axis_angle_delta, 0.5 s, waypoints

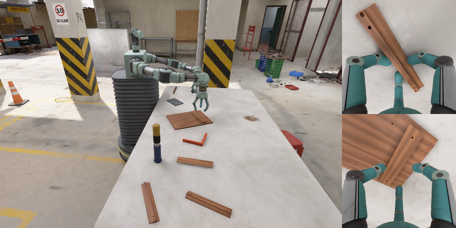R 565 -472 88, -3 0 -100, 96 29 -3, 64, tips 0 -40 147, 34 20 147, -35 20 147. L 631 102 -2, 2 1 -100, 95 31 2, 35, tips 0 27 132, 21 -13 131, -21 -13 131. Base. Camera 299 -1728 702, 2 88 -47, 100 -3 0

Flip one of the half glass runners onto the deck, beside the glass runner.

right position: 0.1 0.0 -0.1; gripper: 6.4; thumb: 0.0 0.0 0.0; index: 0.0 0.0 0.0; middle: 0.0 0.0 0.0
left position: 0.0 0.0 1.5; rotation: 0.53 0.58 -0.62 0.1; gripper: 3.2; thumb: 0.0 -0.1 0.0; index: -0.1 0.2 0.0; middle: 0.0 0.2 0.0
base: 0.0 0.0 0.0
